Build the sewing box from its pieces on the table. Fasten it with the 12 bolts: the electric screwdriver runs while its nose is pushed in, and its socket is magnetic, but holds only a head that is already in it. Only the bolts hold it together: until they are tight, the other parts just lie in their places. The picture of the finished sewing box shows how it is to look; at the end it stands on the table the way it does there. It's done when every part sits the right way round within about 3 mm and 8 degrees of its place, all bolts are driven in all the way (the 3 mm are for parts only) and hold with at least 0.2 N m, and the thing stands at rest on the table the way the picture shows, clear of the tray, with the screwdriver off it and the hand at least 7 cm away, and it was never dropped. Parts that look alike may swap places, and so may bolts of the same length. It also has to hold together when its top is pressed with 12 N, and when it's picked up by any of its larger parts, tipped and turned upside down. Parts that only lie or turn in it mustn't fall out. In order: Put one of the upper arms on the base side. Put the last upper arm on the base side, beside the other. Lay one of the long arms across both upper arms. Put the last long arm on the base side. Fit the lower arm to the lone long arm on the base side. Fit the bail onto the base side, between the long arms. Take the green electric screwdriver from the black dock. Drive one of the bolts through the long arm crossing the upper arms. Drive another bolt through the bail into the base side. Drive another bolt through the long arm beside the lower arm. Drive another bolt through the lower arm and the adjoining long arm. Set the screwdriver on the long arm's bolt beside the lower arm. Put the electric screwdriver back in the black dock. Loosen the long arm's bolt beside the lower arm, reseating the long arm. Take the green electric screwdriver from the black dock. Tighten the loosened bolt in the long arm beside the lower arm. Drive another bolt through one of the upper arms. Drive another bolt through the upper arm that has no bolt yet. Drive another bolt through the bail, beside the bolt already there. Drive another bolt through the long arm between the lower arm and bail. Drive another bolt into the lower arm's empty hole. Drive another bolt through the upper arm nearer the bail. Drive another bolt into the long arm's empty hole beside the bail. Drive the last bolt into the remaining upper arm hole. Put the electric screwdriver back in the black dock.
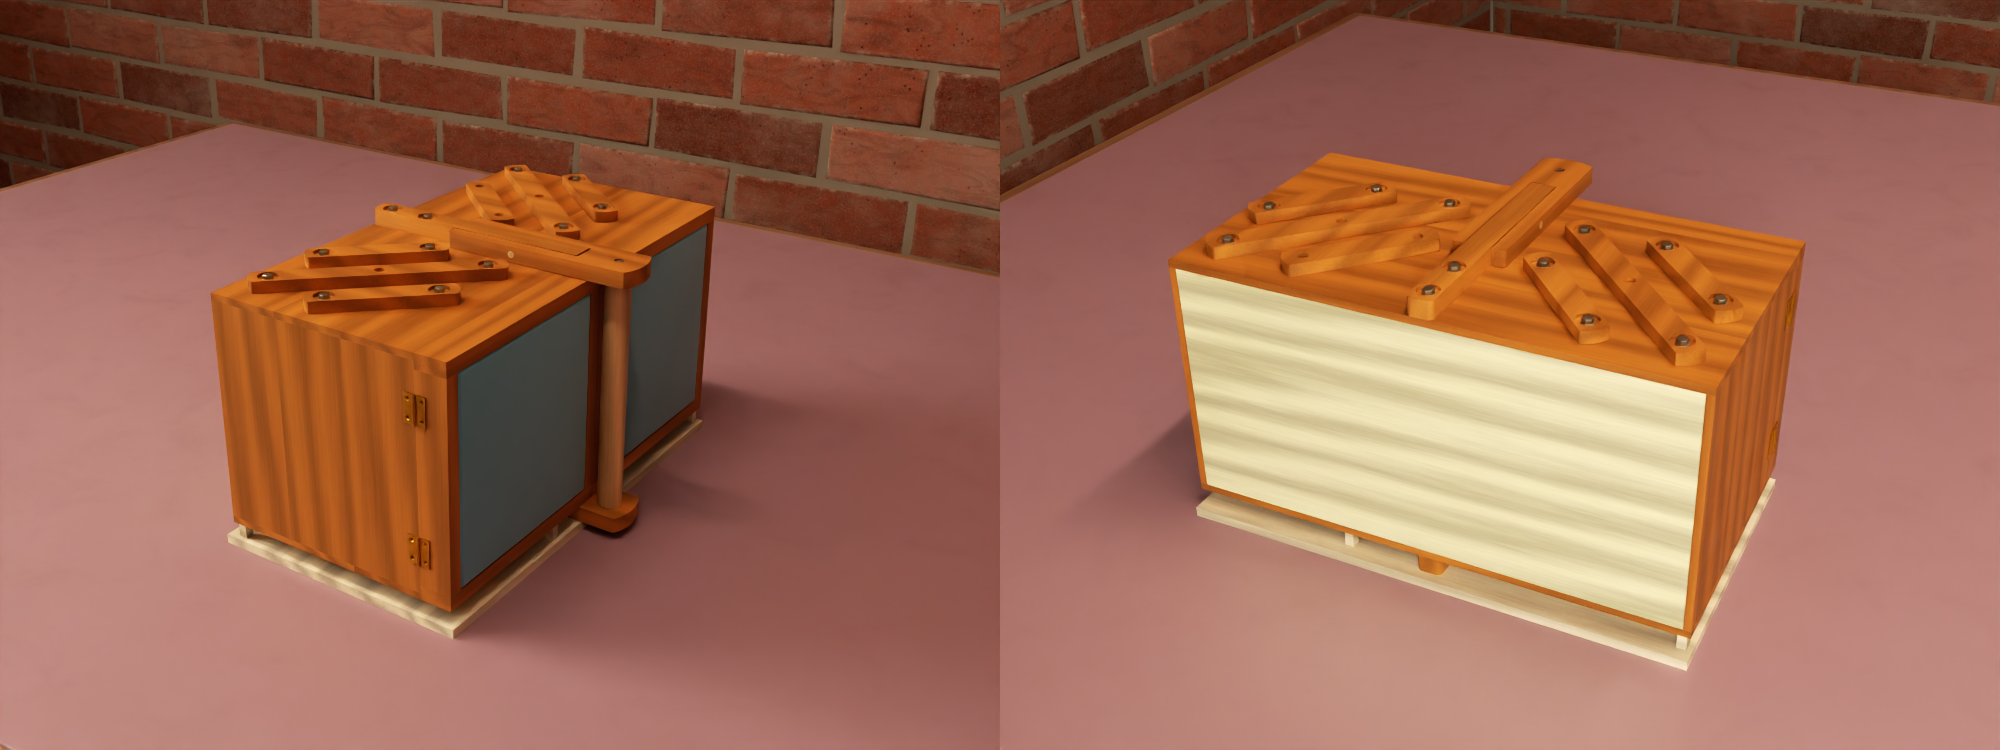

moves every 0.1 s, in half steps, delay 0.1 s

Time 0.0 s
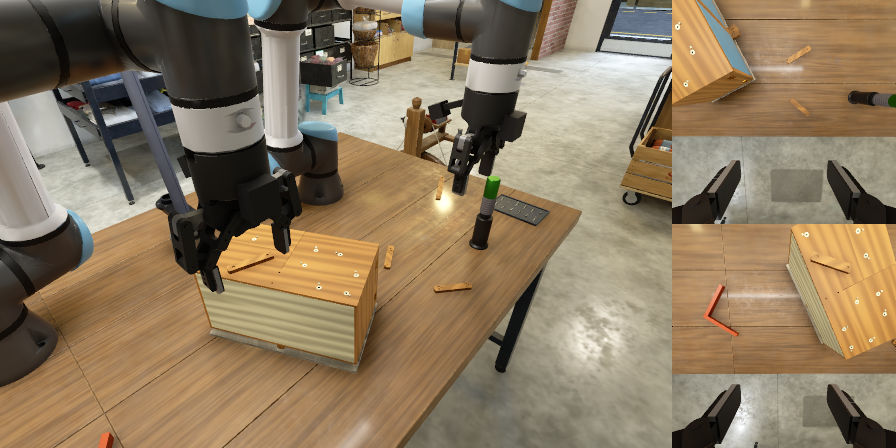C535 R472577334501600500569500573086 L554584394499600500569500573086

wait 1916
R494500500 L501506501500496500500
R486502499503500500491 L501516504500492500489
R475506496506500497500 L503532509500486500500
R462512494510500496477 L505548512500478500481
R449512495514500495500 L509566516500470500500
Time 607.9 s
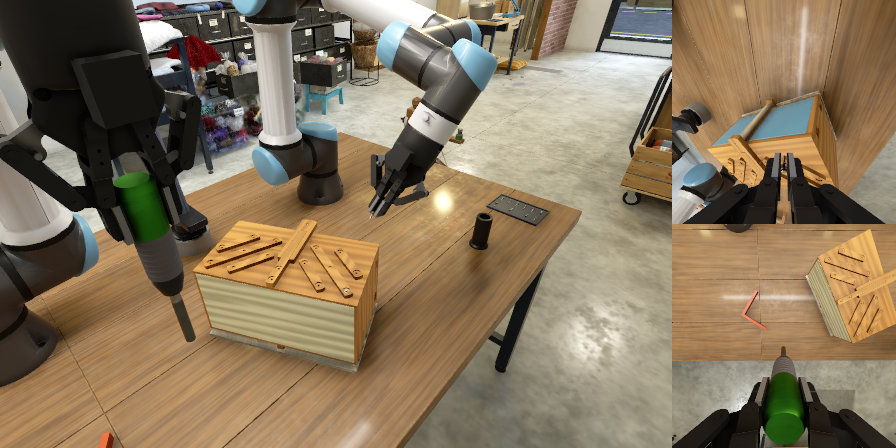C535 R458547315500600501569499573031 L513600400452587492565529430006

L427498442485548492500
L430498442485548495500
L431498444485548495500
L429500443485548495500
L424500445486548497500
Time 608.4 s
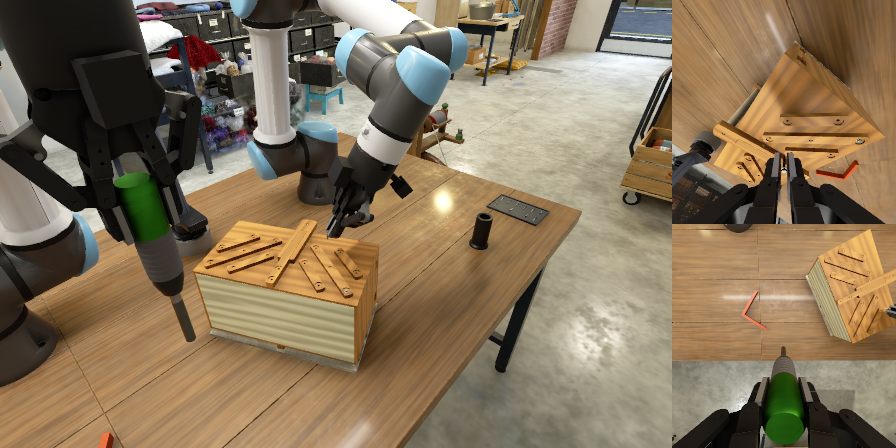C535 R458547315500600501569499573031 L491600383457590502522512403006

L427502448487546498500
L437504452487544498500
L449514463490536498500
L463522472494526500500
L475524482496516501500
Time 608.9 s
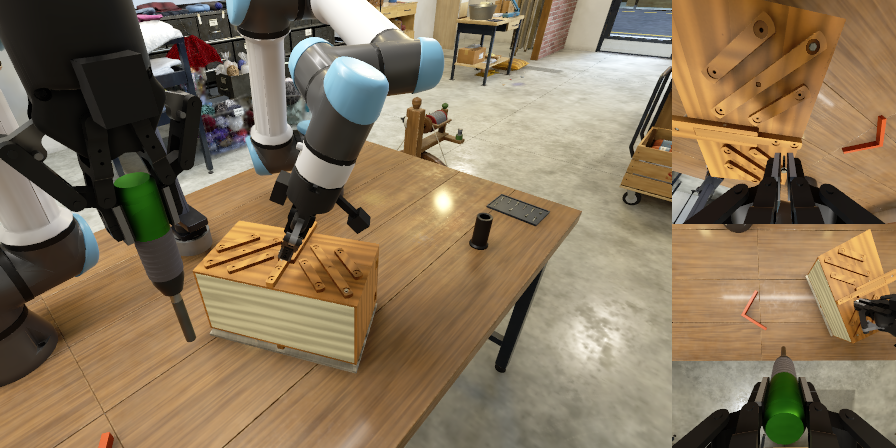C535 R458547315500600501569499573031 L473602370462592509482502402006

L488522490496506501500
L494516497497502500500
L500512500
hold
L501502501
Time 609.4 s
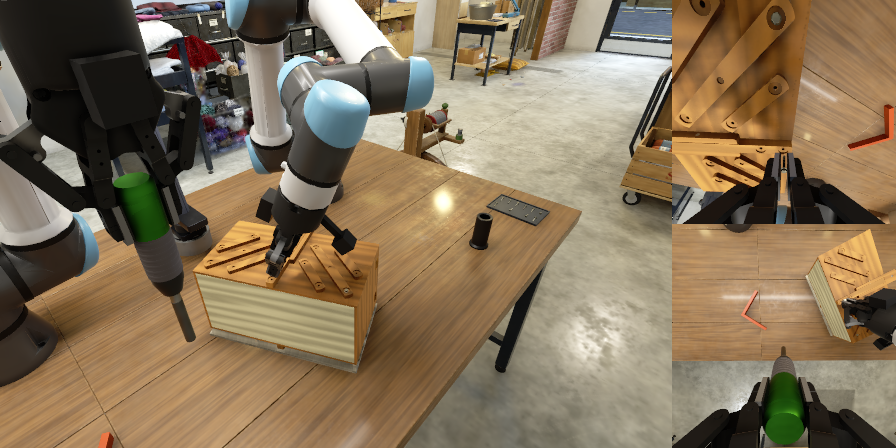C535 R458547315500600501569499573031 L471607368462592509476500403006

L500500500
hold
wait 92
L500502500
L500504500
L500508500
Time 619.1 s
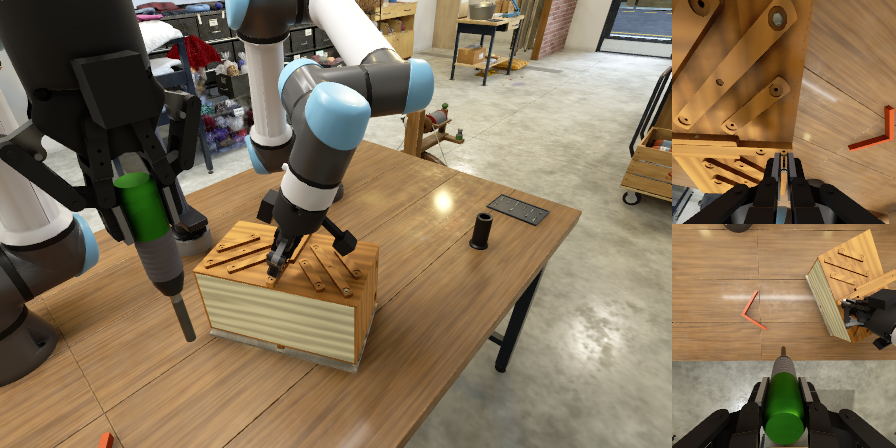C535 R458547315500600501569499573031 L471607368462592509477500403006

L499508499
L499506501
hold
L500502500
L500504500
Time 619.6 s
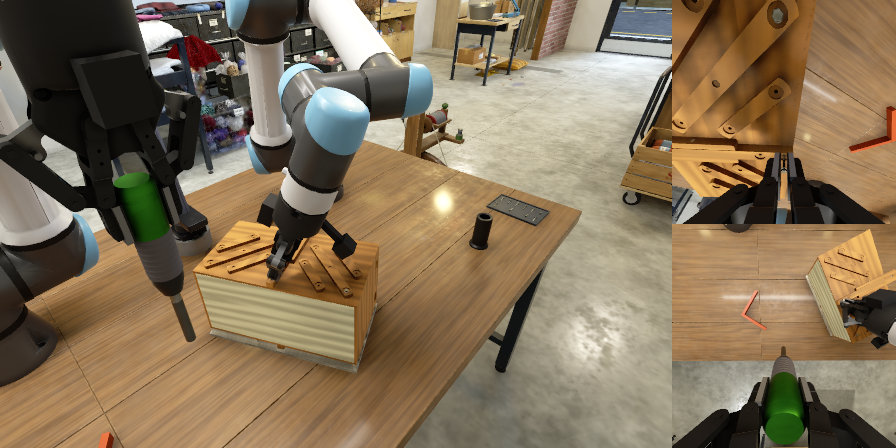C535 R458547315500600501569499573031 L471609368462592509477500403006

hold
L500502500
L500502500
hold
hold
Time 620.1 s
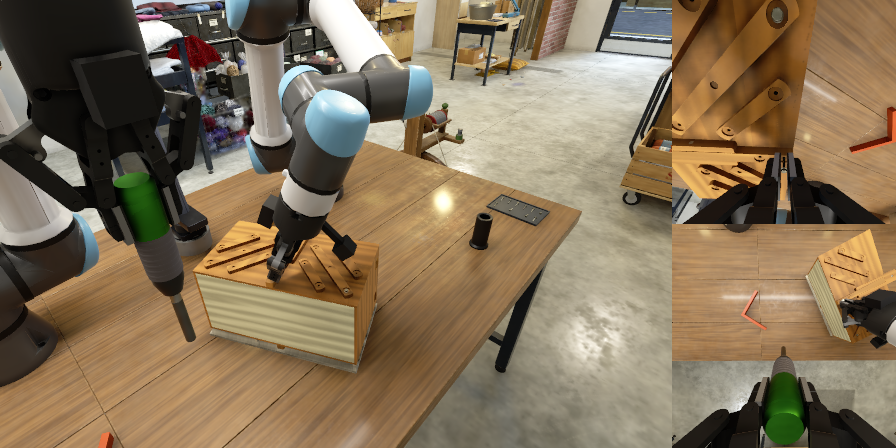C535 R458547315500600501569499573031 L471610368462592509477500403006

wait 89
L500502500
hold
L500502500500500500505
L500500500500500500504
hold
R501500504
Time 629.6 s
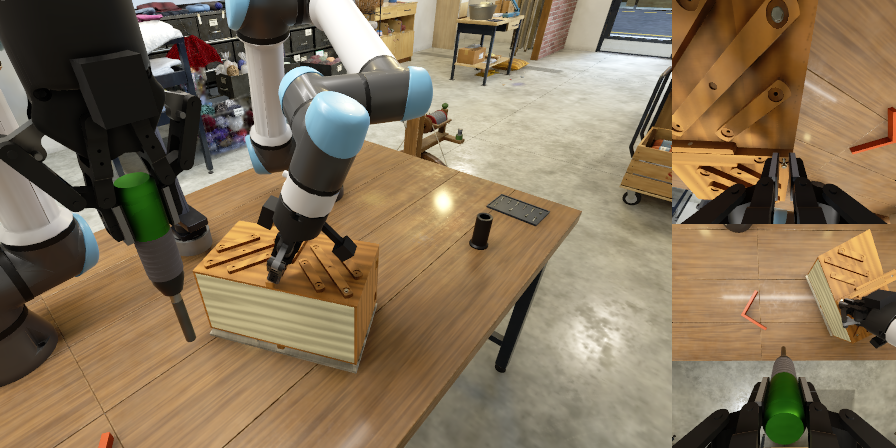C535 R458547315500600501569499573031 L471610368462592509477500403010

R502502511
R503506524
R506510536
R508516550
R512520563 L503498500
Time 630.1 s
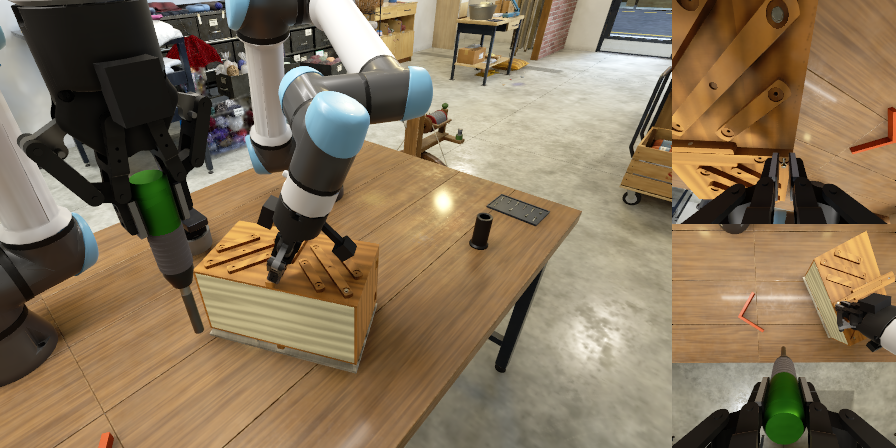C535 R459548320500600501569499573031 L471610368462592509477500403010

R516522570 L504490499
R515524576 L506480500
R517526577 L510472505501496501500
R515526576 L518470511504490502500
R515526576 L529474522508482500500
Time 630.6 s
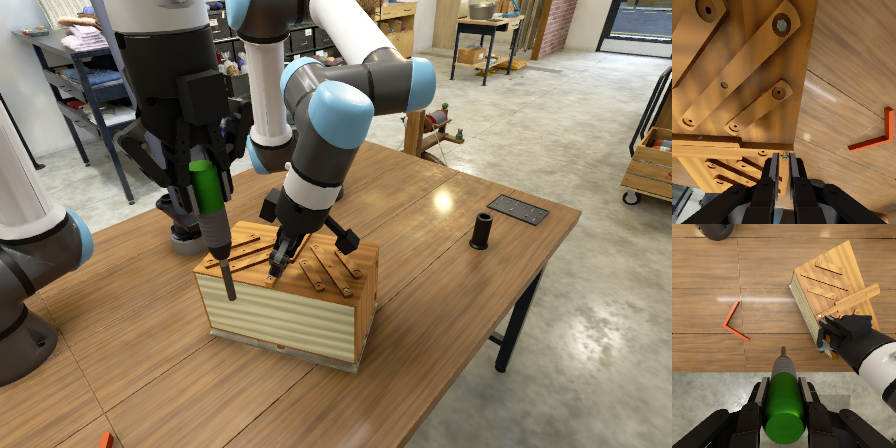C535 R463555339500600501569499573031 L472606369462592509478500402010

R514526577 L543478534511474500500
R514526574 L555486545515466502500
R514528568 L563492553518458502500
R513528559 L566498559521456502500
R511528547 L566498559521456502500
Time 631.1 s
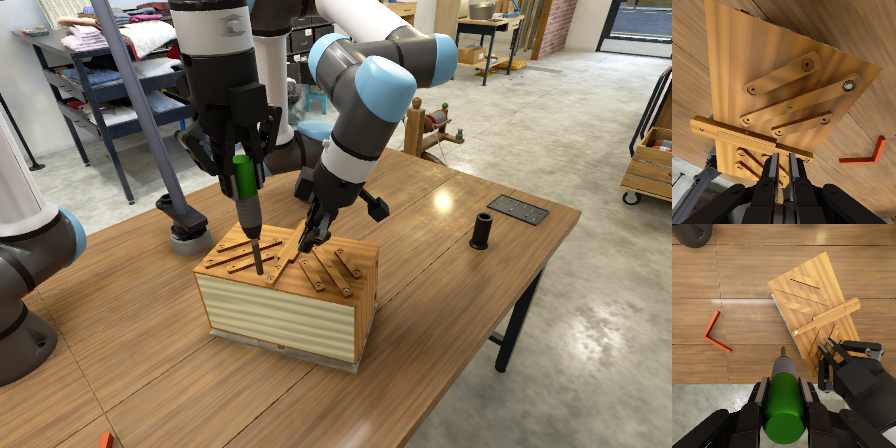C535 R468564361500600501569499573031 L487601381457590508510514401010

R507524531 L564500558521456502500
R506522519 L566500559521454502500
R504516507 L568500559521456502500
R501510501 L568500559521456502500
R500504500 L567504561523456504500
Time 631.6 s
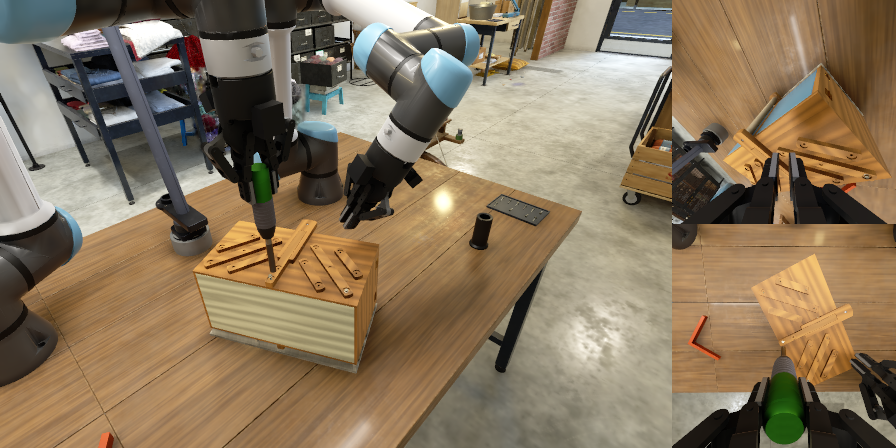C535 R469570367500600502569499573031 L503601395452588506546531416010

L567504561521456505500
L566508559521458505500
L566510556522458507500
L564516555522458507500
L564518555522458507500
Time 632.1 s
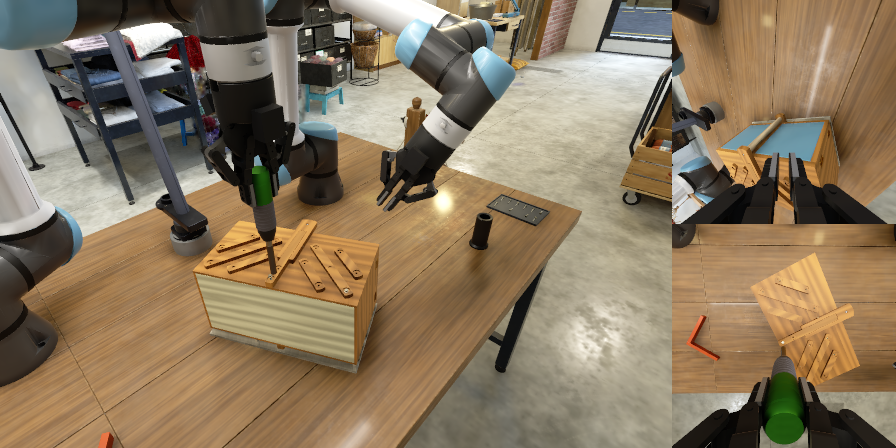C535 R469571367500600502569499573031 L522602411446584501572548450010

L563520556522458507500
L563524556522458507500
L563526556524458508500
L562526555522458509500
L563526556522458509500
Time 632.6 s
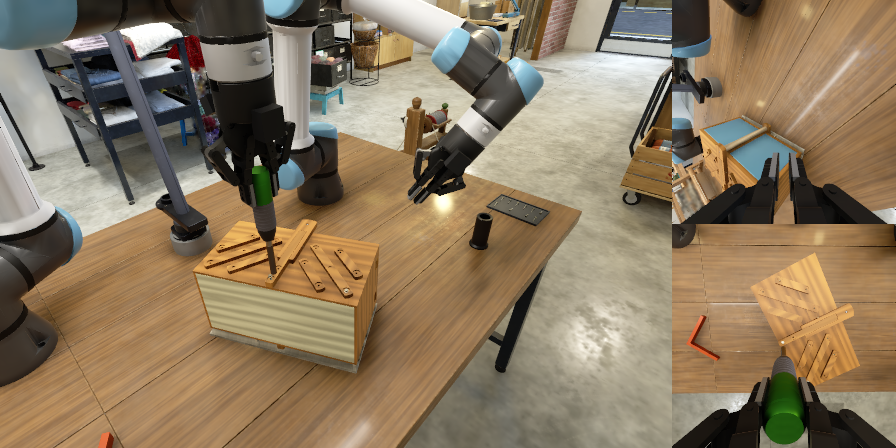C535 R469571367500600502569499573031 L541609428440580494580560499010

L562524555522460509500
L563526556521460511500
L564526558522458512500
L566526556522458512500
L566526553522460512500
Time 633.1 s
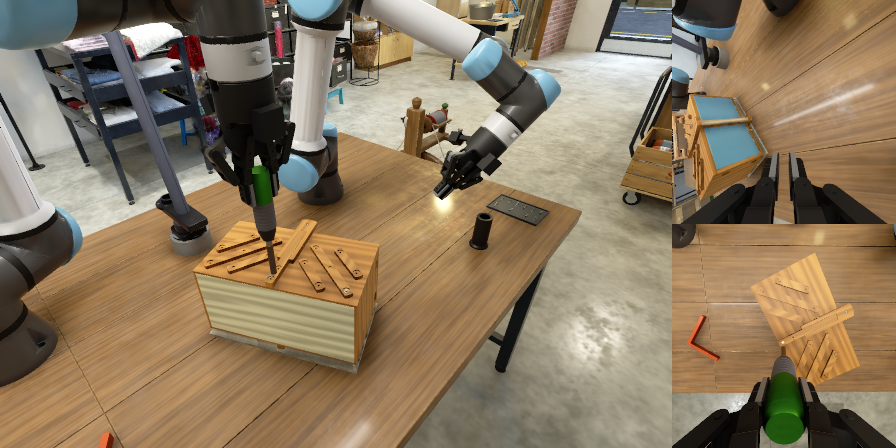C535 R469571367500600502569499573031 L557615443436575486567564538010

L566526553521460514500
L567526555521460514500
L566528553522462515500
L564530555521460516500
L563528556521460516500
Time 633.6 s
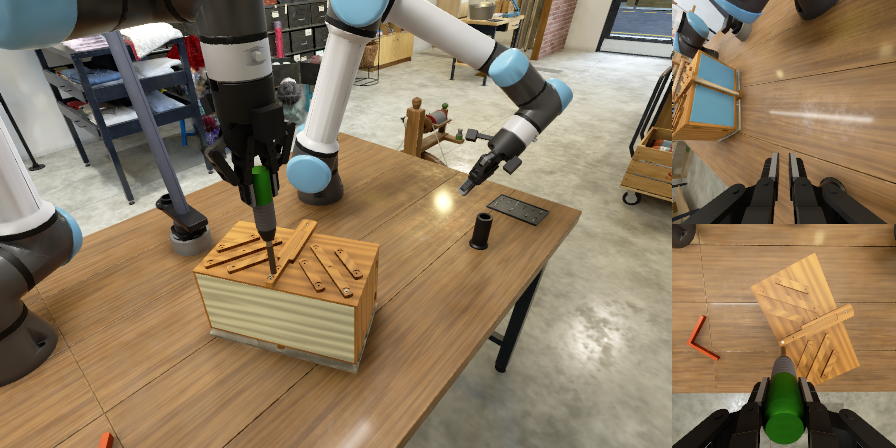C535 R469571367500600502569499573031 L575623457433570475537560571010

L564526558521462516500
L564526558519462518500
L564526558519462518500
L564526558518462519500
L564524555519462521500
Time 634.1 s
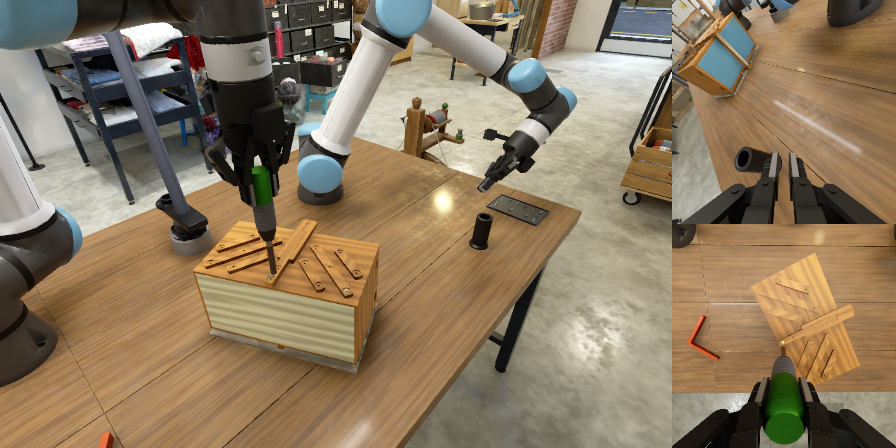C535 R469571367500600502569499573031 L594630473433565463497547588010

L564524555518462522500
L563524553516462520500
L562526555518464522500
L564526555516464523500
L562528552515464525500
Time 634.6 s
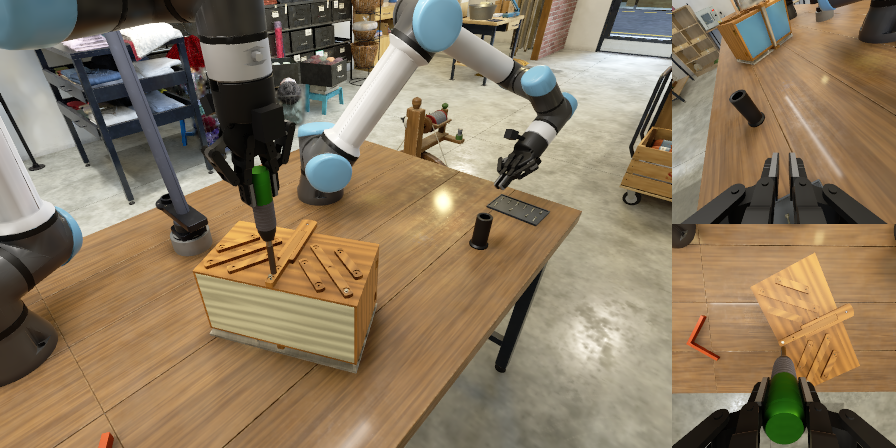C535 R469571367500600502569499573031 L612636489436559450457526586010

L562528552513464523500
L555530547513470520500
L544532536511476517500
L529532522507482513500
L514526512503488509500
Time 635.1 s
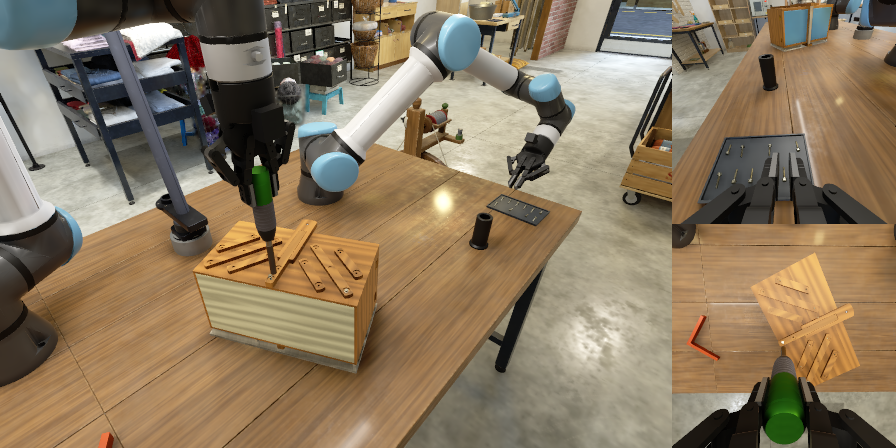C535 R469571367500600502569499573031 L627644501441554439430504571010

L506520503501492504500
L501514499
L499506499
hold
hold
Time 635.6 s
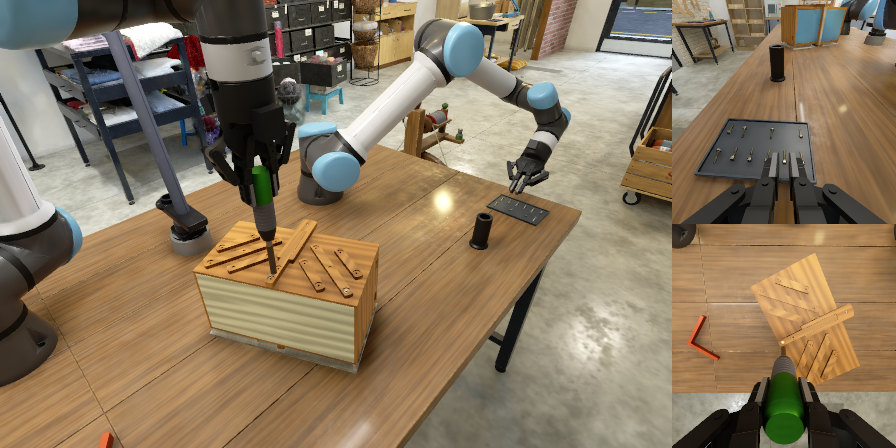C535 R469571368500600502569499573031 L629649503443552436425500567010

hold
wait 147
R499500501
R496502504
R493506507
R490510507
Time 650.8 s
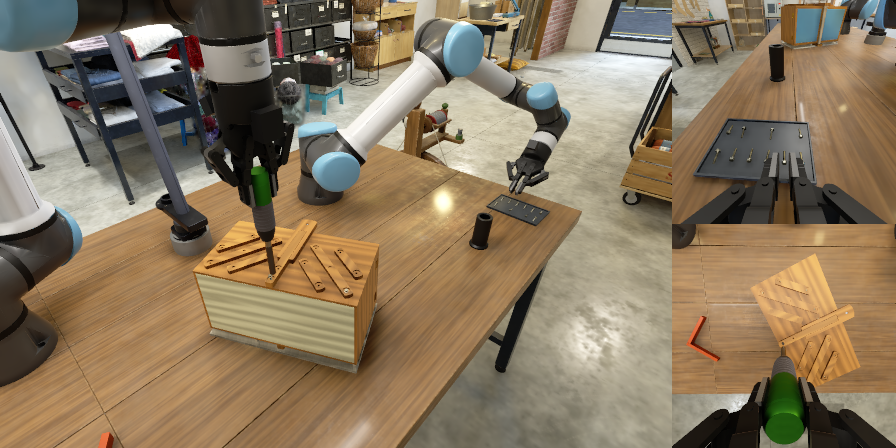C535 R468572368500600502569499573031 L629649503443552436425500567010

R491512505
R496508504
R499506501
R500504500
R503506500
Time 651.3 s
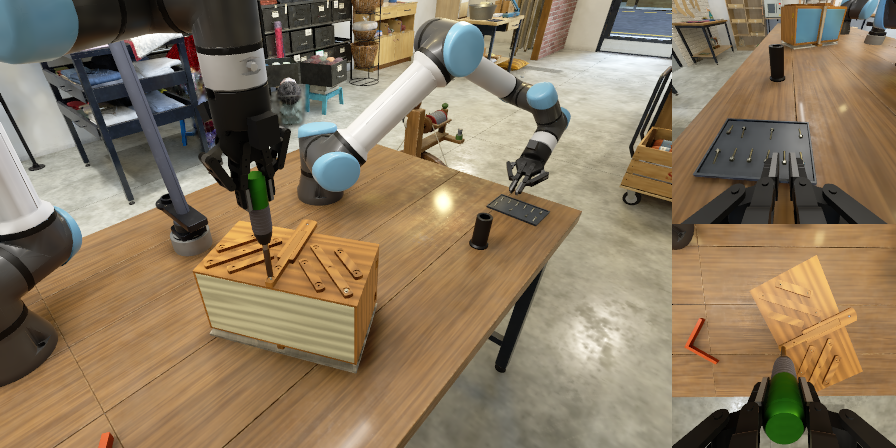C535 R467574369500600502569499573031 L629649503443552436425500567010

R503508500
hold
hold
R503504500
hold
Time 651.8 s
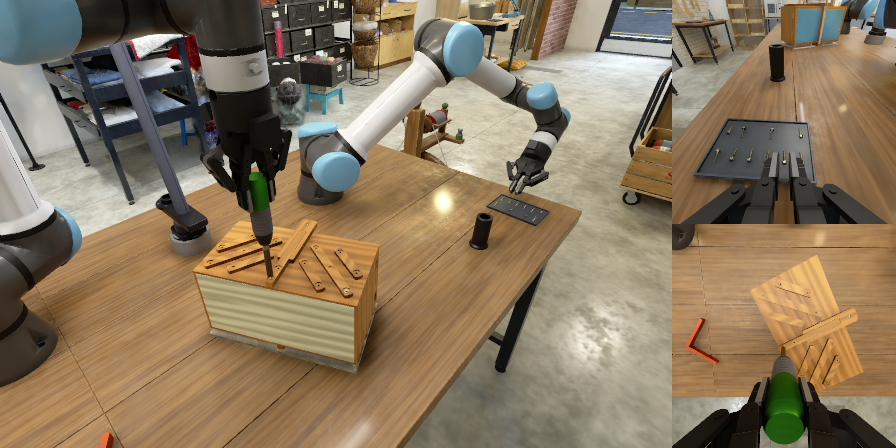C535 R468574369500600502569499573031 L629649503443552436425500567010

R501504501
R499504501
hold
R497506500
R499506499
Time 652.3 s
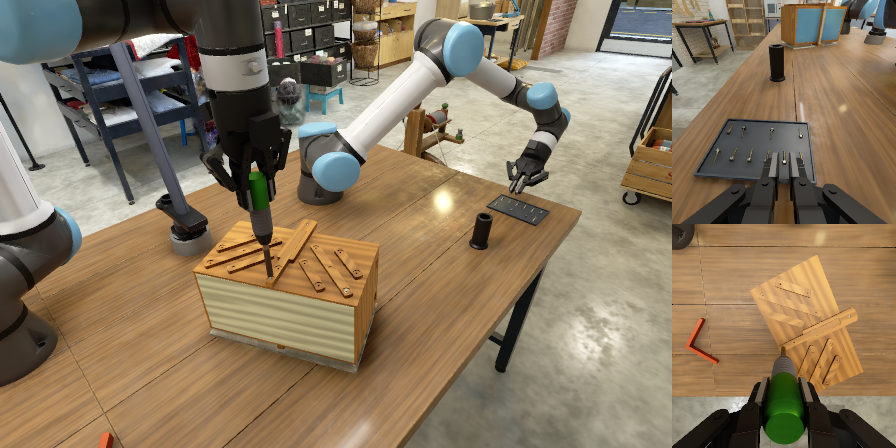C535 R467574369500600501569499573031 L629649503443552436425500567010

hold
R500506497
R501506499
hold
R501506501
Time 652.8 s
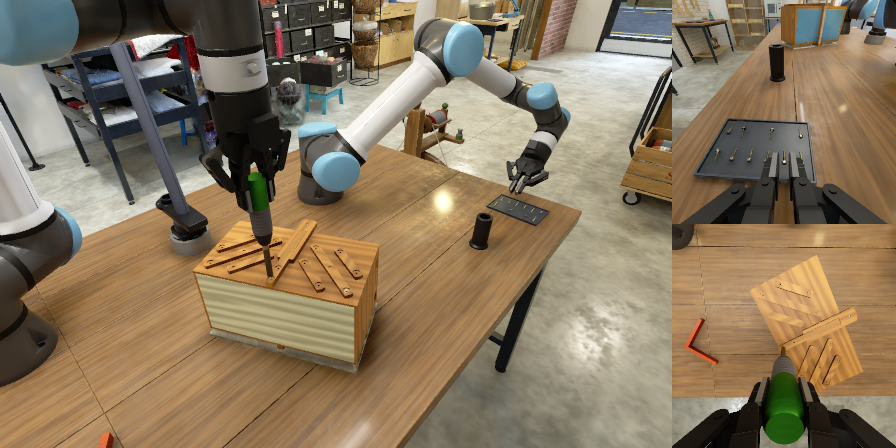C535 R467574369500600502569499573031 L629649503443552436425500567010

R501504501
hold
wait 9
R500506500
hold
hold
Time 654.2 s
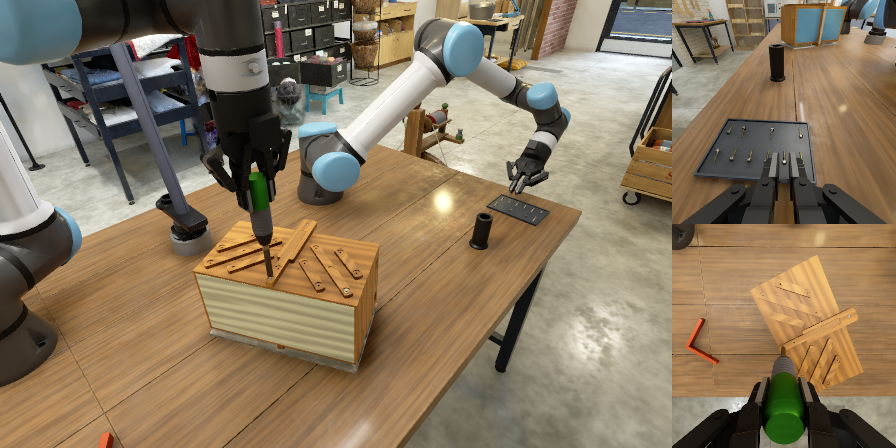C535 R467574369500600501569499573031 L629649503443552436425500567010

R500508500
hold
R501508501
R499508501
R500508500
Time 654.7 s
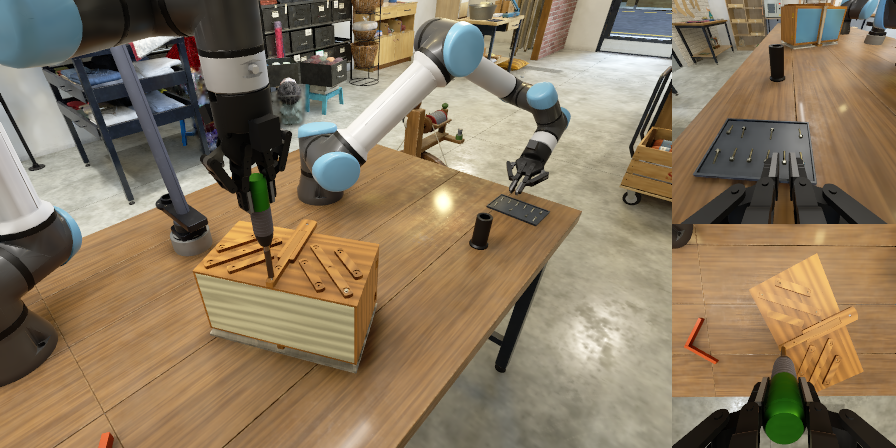C535 R468575369501600501569499573031 L629649503443552436425500567010

R500508500
hold
R500508500
hold
R500508500
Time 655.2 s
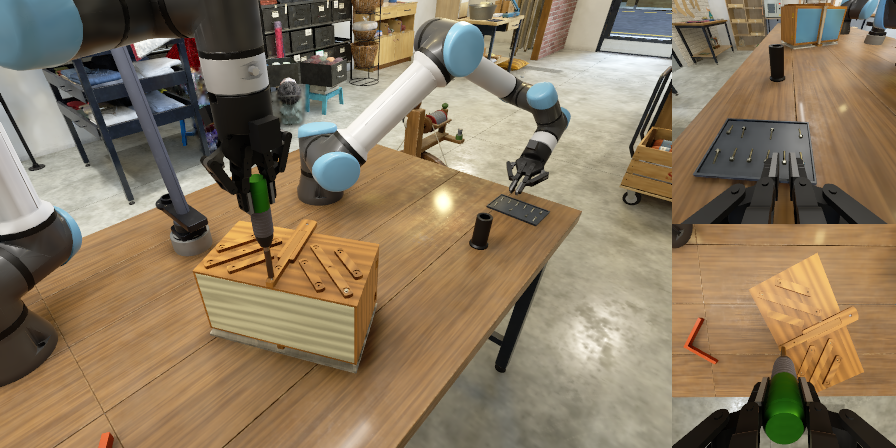C535 R468575369500600501569499573031 L629649503443552436425500567010

R499508501
hold
R500508500
hold
R500508500
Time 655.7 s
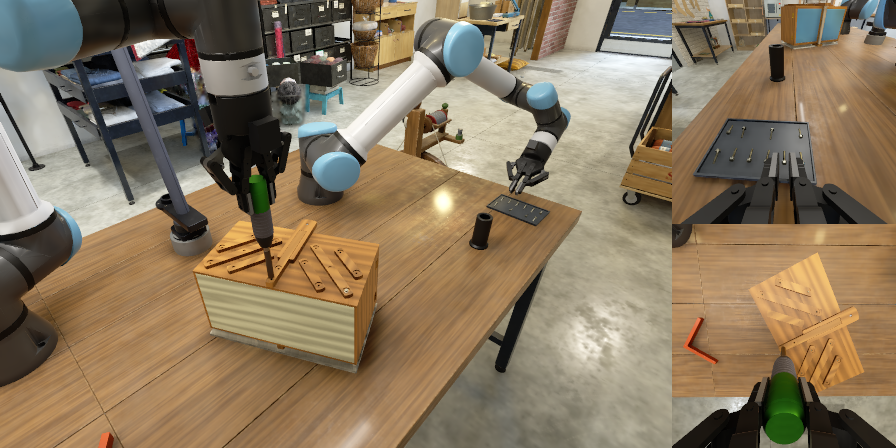C535 R467575369501600501569499573031 L629649503443552436425500567010

hold
R500508500
hold
hold
hold
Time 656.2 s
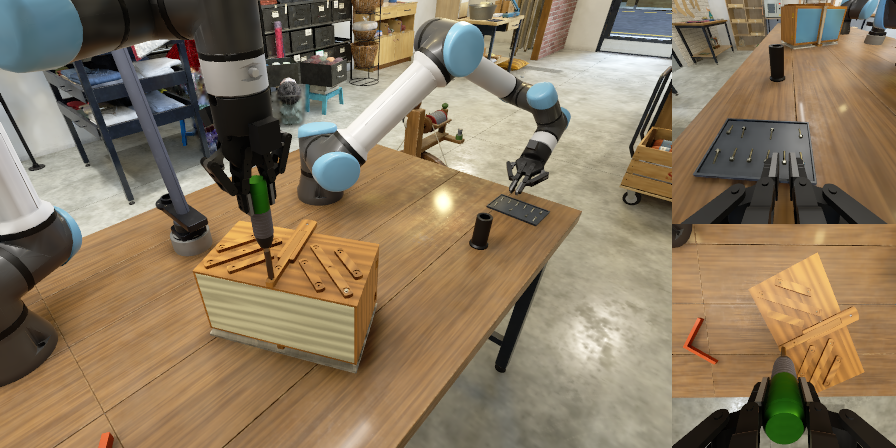C535 R467575369501600501569499573031 L629649503443552436425500567010

R500508500
hold
hold
hold
R499508501
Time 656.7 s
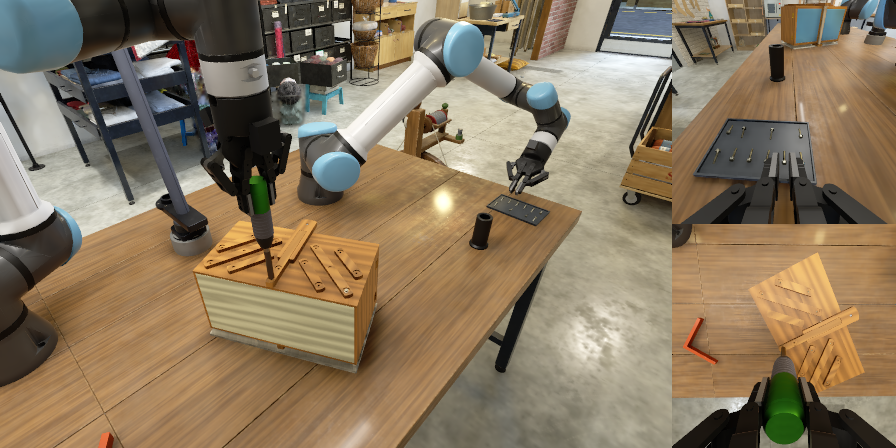C535 R467576369501600501569499573031 L629649503443552436425500567010

hold
hold
R500508500
hold
hold
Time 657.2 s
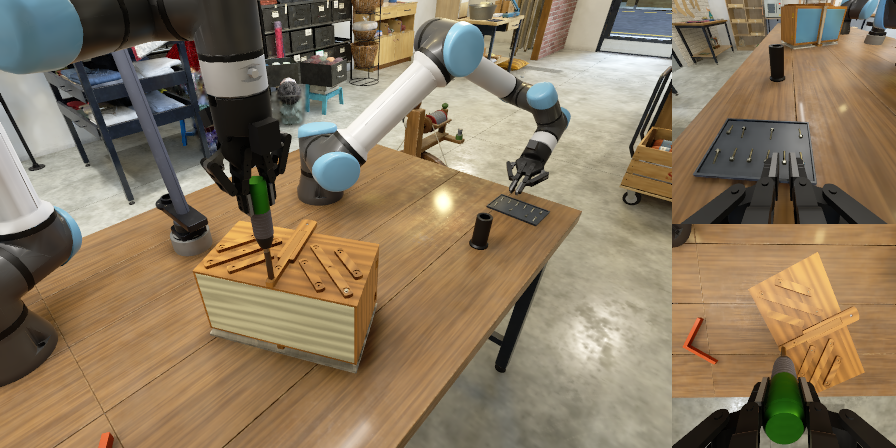C535 R467576369501600501569499573031 L629649503443552436425500567010

hold
hold
R500508500
hold
hold
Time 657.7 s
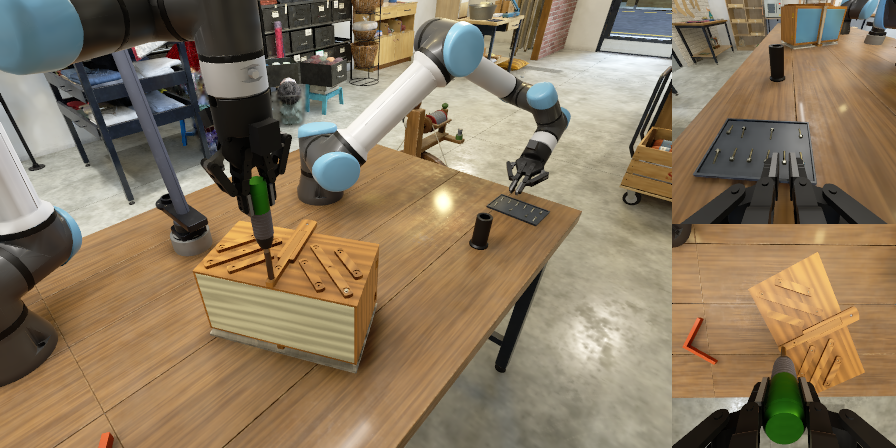C535 R467576369501600501569499573031 L629649503443552436425500567010

R500508500
hold
hold
R500508503
R499510501
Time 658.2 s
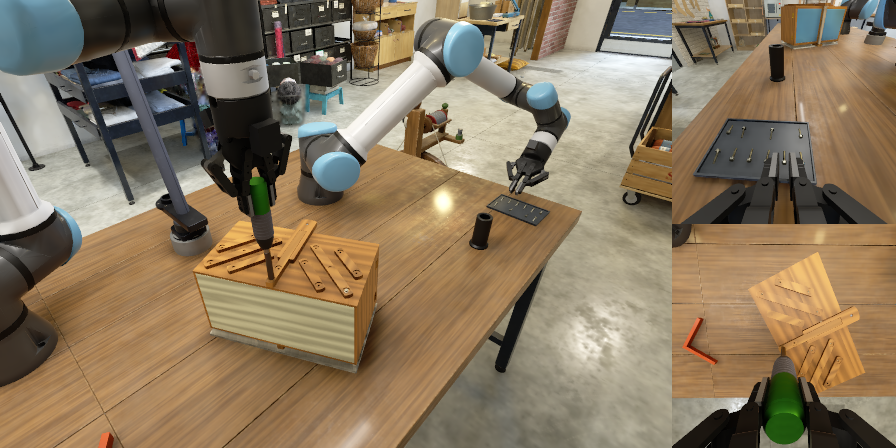C535 R468576369500600501569499573031 L629649503443552436425500567010

hold
hold
R500508500
hold
hold
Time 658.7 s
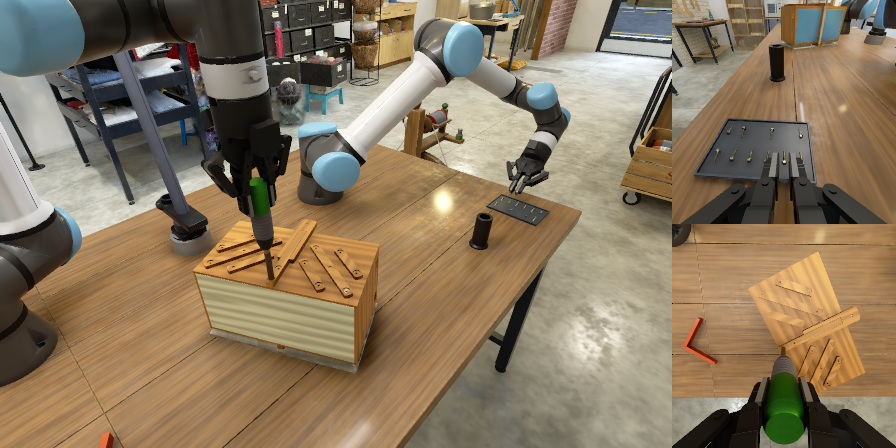C535 R467576369501600501569499573031 L629649503443552436425500567010

R500508500
hold
hold
hold
hold
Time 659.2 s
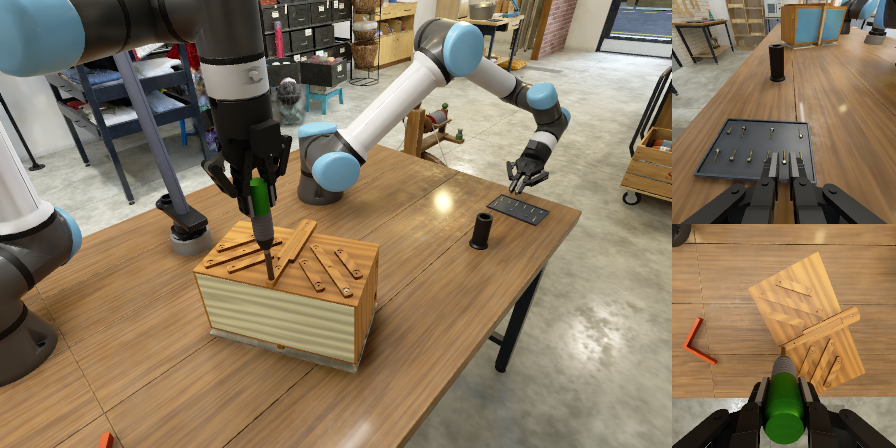C535 R468576369500600501569499573031 L629649503443552436425500567010

hold
R500508500
hold
R499510501
hold
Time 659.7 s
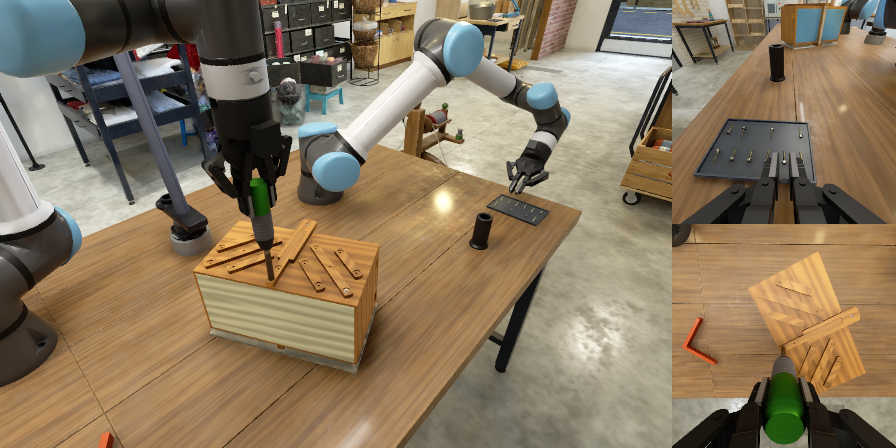C535 R468577369500600501569499573031 L629649503443552436425500567010

R500508500
hold
R500508500
hold
hold
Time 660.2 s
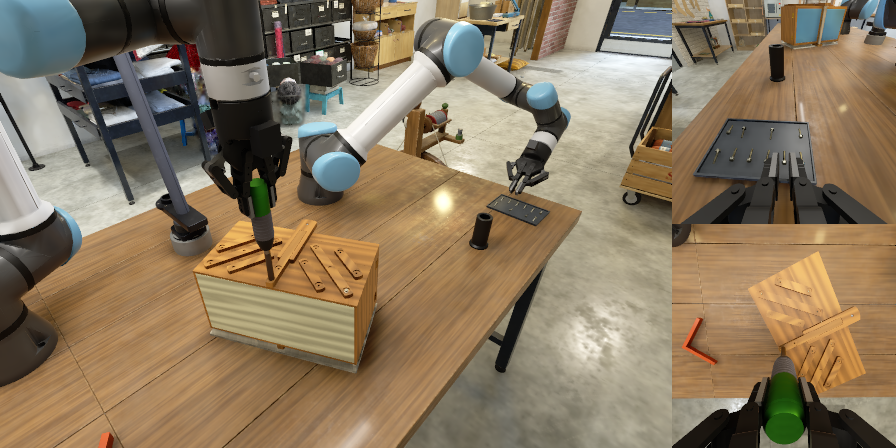C535 R468577369500600501569499573031 L629649503443552436425500567010

hold
hold
hold
hold
hold
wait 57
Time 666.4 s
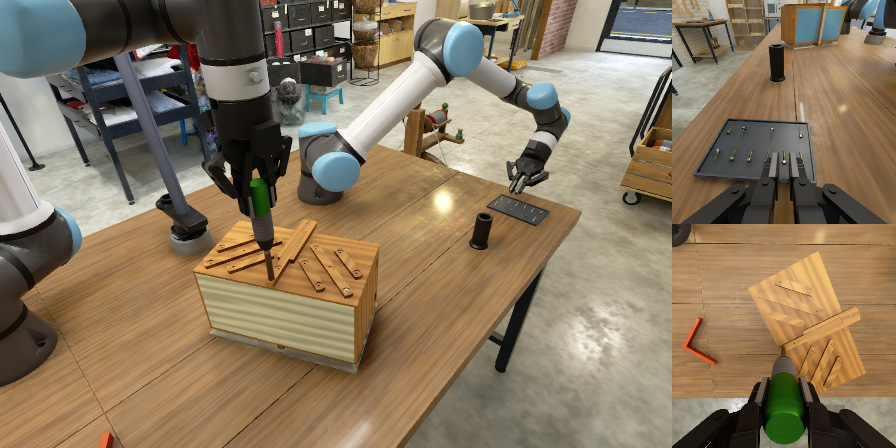C535 R468577369500600501569499573031 L629649503443552436425500567010

hold
hold
hold
hold
hold
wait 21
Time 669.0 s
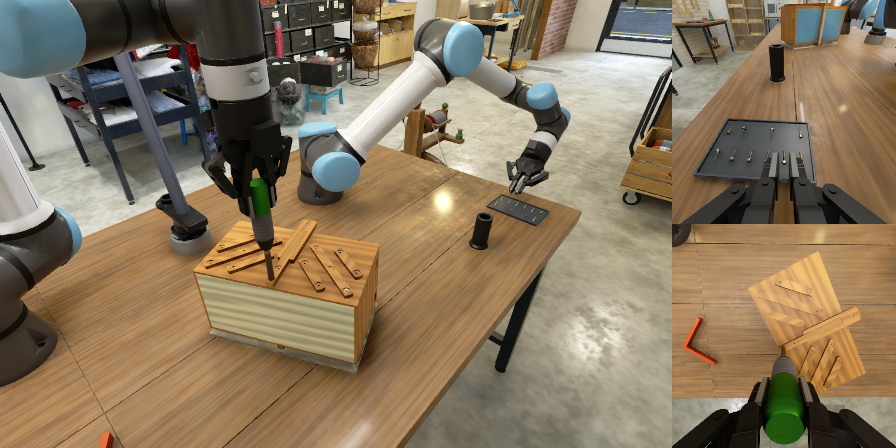C535 R468577369500600501569499573031 L629649503443552436425500567010

hold
L500502500
L497504497
L495506494
L492508491
L490512490
L490512490500502500500
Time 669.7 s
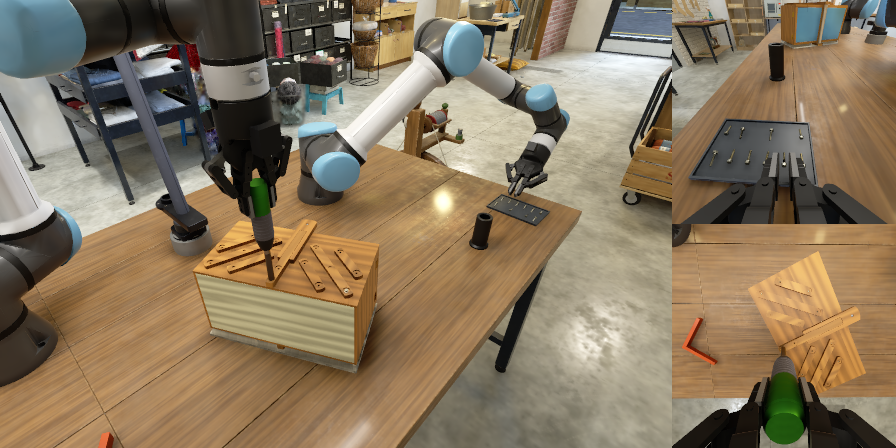C535 R468577369500600501569499573031 L628651501443552436425500567010

L492510491
L496510496
L499508499
L500506500
L500504500
